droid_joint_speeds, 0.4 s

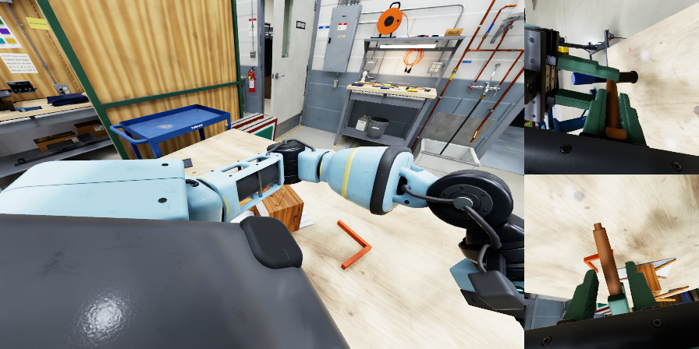R joints 137 43 -102 111 -60 55 151, 466 -68 260, 0 57 -82, -100 0 0, 34. L joints 107 34 -71 110 -79 53 -110, 466 -35 274, 0 -82 -57, 0 57 -82, 13. Torso joints 392. Base. Head 68 36. Camera 153 81 551, 31 75 -58, 92 -38 0

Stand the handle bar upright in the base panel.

[0.16, 0.16, 0.07, -0.03, 0.15, 0.28, -0.10, 0.69, -0.05, 0.28, 0.08, 0.07, 0.20, 0.14, 0.01, 1.00, 0.001, 0.000, 0.000, 0.000, 0.00, 0.00]
